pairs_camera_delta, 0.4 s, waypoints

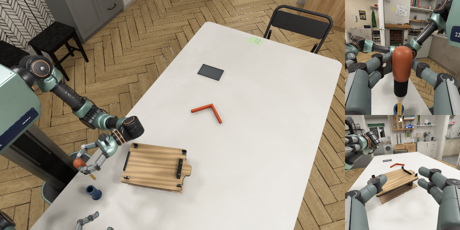R -240 369 771, 67 -62 41, 74 54 -39, 55, tips 0 -37 145, 12 36 147, -12 36 146. L -337 179 835, -77 56 -30, -63 -63 45, 27, tips 0 22 145, 12 -23 146, -12 -23 146. Base. Camera 1088, -5 -56 -83

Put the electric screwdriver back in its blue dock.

R: position x=+1 y=-2 z=+1 rotation rx=-0.1 ry=+0.0 rz=+0.0 grip=+1 thumb thumb_x=+0 thumb_y=+0 thumb_z=+0 index index_x=+0 index_y=+0 index_z=+0 middle middle_x=+0 middle_y=+0 middle_z=+0 | L: position x=+1 y=-2 z=+1 rotation rx=-0.1 ry=+0.0 rz=+0.0 grip=-15 thumb thumb_x=+0 thumb_y=-32 thumb_z=-16 index index_x=+0 index_y=+28 index_z=-12 middle middle_x=+0 middle_y=+28 middle_z=-12 | base forward=+0 left=+1 turn_left=+0.0
